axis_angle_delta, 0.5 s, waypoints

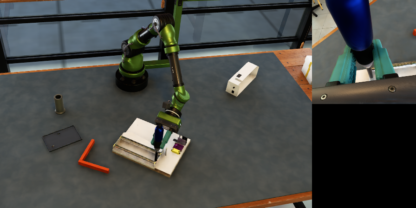R 551 -1 136, 70 -58 -42, -64 -77 0, 30. Camera 1477 -307 1243, -70 21 -68, 23 97 7

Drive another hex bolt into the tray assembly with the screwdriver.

position: 0.3 -0.1 -0.2; rotation: -0.28 -0.90 -0.34 0.1; gripper: 2.0
